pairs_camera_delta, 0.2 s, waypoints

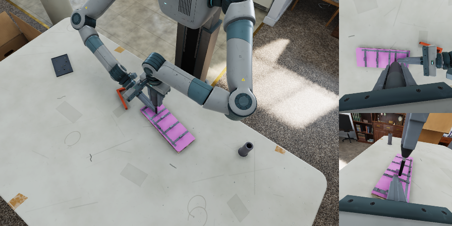R -80 -19 1169, 69 70 19, -60 69 -40, 0. L -64 -57 1047, -3 46 89, -80 -55 26, 37. Base. Camera 1056, 3 -47 -88

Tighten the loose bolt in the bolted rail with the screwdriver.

R: position x=+0 y=+2 z=+6 rotation rx=+0.7 ry=-0.5 rz=+0.2 | L: position x=+26 y=-21 z=+11 rotation rx=+0.3 ry=+0.2 rz=+0.0 grip=-37 | base forward=+0 left=+0 turn_left=+0.0
